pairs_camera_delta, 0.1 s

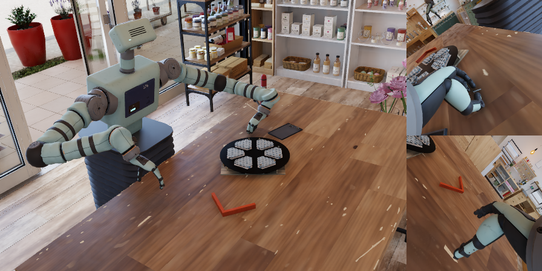R -190 169 1506, 8 87 48, 89 15 -42, 81, tips 13 -11 103, 18 87 105, 3 89 105. L 242 -16 2092, -12 76 63, 59 -46 66, 6, tips 15 -26 90, 15 -53 92, 5 -37 62. Base. Camera 1007, -7 -87 -48

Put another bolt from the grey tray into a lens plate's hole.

R: position x=+0 y=+0 z=+0 thumb thumb_x=+0 thumb_y=+0 thumb_z=+0 index index_x=+0 index_y=+1 index_z=-1 middle middle_x=+0 middle_y=+0 middle_z=+0 | L: position x=+0 y=+4 z=+3 rotation rx=+0.1 ry=+0.0 rz=-0.1 grip=+1 thumb thumb_x=+0 thumb_y=+0 thumb_z=+0 index index_x=+0 index_y=+0 index_z=+0 middle middle_x=+0 middle_y=+0 middle_z=+0 | base forward=+0 left=+0 turn_left=+0.0
